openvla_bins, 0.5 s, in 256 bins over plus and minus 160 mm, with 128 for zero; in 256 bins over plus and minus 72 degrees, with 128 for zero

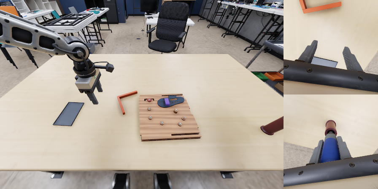R 612 65 375, 0 68 73, 86 -37 34, 32. L -200 5 459, 0 68 73, 1 73 -68, 64. Base. Head 0 47. Camera 1242, 0 -68 -73

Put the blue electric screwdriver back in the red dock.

128 137 139 128 128 128 129 128 128 128 128 128 128 149 128 128 128 128 128
